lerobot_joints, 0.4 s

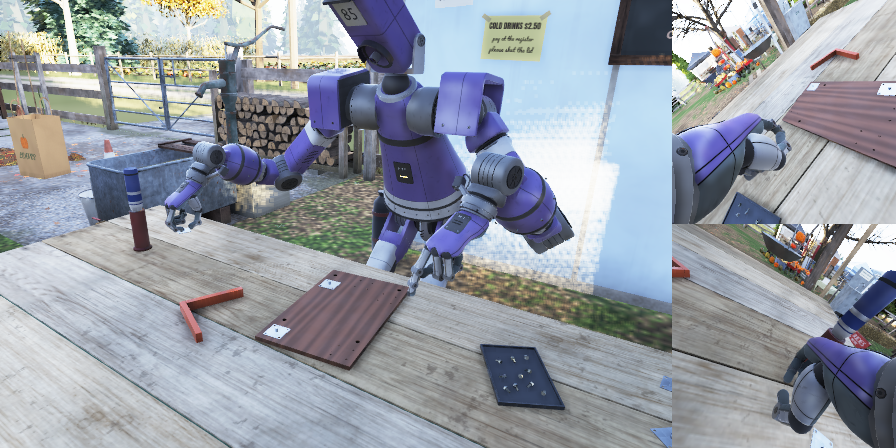R joints 25 41 25 110 43 -78 11, 454 -445 34, 1 8 -100, 97 -25 -1, 5, tips 18 33 106, 18 62 108, 6 44 74, -10 40 66. L joints 39 42 10 123 53 -92 -1, 462 300 100, -1 0 -100, -94 34 1, 0, tips 33 -78 94, 28 -110 121, 5 -40 64, -10 -38 59. Torso joints 353. Base. Camera 1187 572 498, -77 -54 -35, -57 82 0
{"right_j1.pos": 24.8, "right_j2.pos": 41.0, "right_j3.pos": 25.1, "right_j4.pos": 110.0, "right_j5.pos": 42.7, "right_j6.pos": -77.6, "right_j7.pos": 10.8, "right_grip.pos": 5, "right_thumb_x.pos": 18.0, "right_thumb_y.pos": 32.9, "right_thumb_z.pos": 106.1, "right_index_x.pos": 17.9, "right_index_y.pos": 61.7, "right_index_z.pos": 107.7, "right_middle_x.pos": 6.0, "right_middle_y.pos": 43.7, "right_middle_z.pos": 74.1, "right_ring_x.pos": -10.3, "right_ring_y.pos": 40.0, "right_ring_z.pos": 66.2, "left_j1.pos": 39.4, "left_j2.pos": 41.5, "left_j3.pos": 10.4, "left_j4.pos": 123.5, "left_j5.pos": 53.0, "left_j6.pos": -91.8, "left_j7.pos": -1.1, "left_grip.pos": 0, "left_thumb_x.pos": 32.8, "left_thumb_y.pos": -77.5, "left_thumb_z.pos": 94.3, "left_index_x.pos": 28.3, "left_index_y.pos": -109.9, "left_index_z.pos": 121.2, "left_middle_x.pos": 5.4, "left_middle_y.pos": -40.4, "left_middle_z.pos": 63.9, "left_ring_x.pos": -10.1, "left_ring_y.pos": -37.6, "left_ring_z.pos": 58.7, "t1.pos": 353.5, "forward.pos": 0.0, "left.pos": 0.0, "turn_left.pos": 0.0}

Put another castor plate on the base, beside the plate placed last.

{"right_j1.pos": 16.9, "right_j2.pos": 42.7, "right_j3.pos": 37.3, "right_j4.pos": 109.8, "right_j5.pos": 39.6, "right_j6.pos": -79.3, "right_j7.pos": 14.1, "right_grip.pos": 5, "right_thumb_x.pos": 18.0, "right_thumb_y.pos": 32.9, "right_thumb_z.pos": 106.1, "right_index_x.pos": 17.9, "right_index_y.pos": 60.8, "right_index_z.pos": 107.6, "right_middle_x.pos": 5.8, "right_middle_y.pos": 43.2, "right_middle_z.pos": 73.7, "right_ring_x.pos": -10.3, "right_ring_y.pos": 40.2, "right_ring_z.pos": 65.8, "left_j1.pos": 39.5, "left_j2.pos": 41.6, "left_j3.pos": 10.4, "left_j4.pos": 123.5, "left_j5.pos": 52.9, "left_j6.pos": -91.8, "left_j7.pos": -1.0, "left_grip.pos": 0, "left_thumb_x.pos": 32.8, "left_thumb_y.pos": -77.6, "left_thumb_z.pos": 94.2, "left_index_x.pos": 27.7, "left_index_y.pos": -109.5, "left_index_z.pos": 121.6, "left_middle_x.pos": 5.5, "left_middle_y.pos": -40.7, "left_middle_z.pos": 63.6, "left_ring_x.pos": -10.3, "left_ring_y.pos": -38.0, "left_ring_z.pos": 59.3, "t1.pos": 353.4, "forward.pos": 0.0, "left.pos": 0.0, "turn_left.pos": 0.0}
